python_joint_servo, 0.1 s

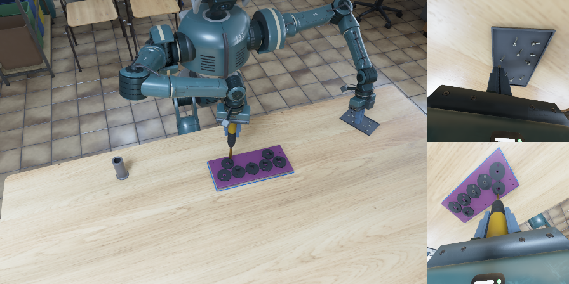R joints 110 25 -103 112 -75 80 -72, 378 -51 181, 0 1 -100, -42 -91 -1, 30. L joints 40 100 -68 101 90 -45 19, 357 554 33, 28 2 -96, -26 96 -5, 2. Torso joints 328. Base. Camera 1074 -352 1031, -61 20 -77, 31 95 1
right.servo_j([1.912, 0.445, -1.792, 1.949, -1.303, 1.389, -1.263])
right.gripper.move(0.030)
left.servo_j([0.699, 1.742, -1.186, 1.756, 1.575, -0.793, 0.326])
left.gripper.move(0.002)
torso.move(0.328)
base.move(0.000, 0.000, 0.000)

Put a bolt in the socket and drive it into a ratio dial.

right.servo_j([1.904, 0.443, -1.800, 1.947, -1.311, 1.387, -1.265])
right.gripper.move(0.000)
left.servo_j([0.710, 1.727, -1.154, 1.812, 1.615, -0.842, 0.572])
left.gripper.move(0.000)
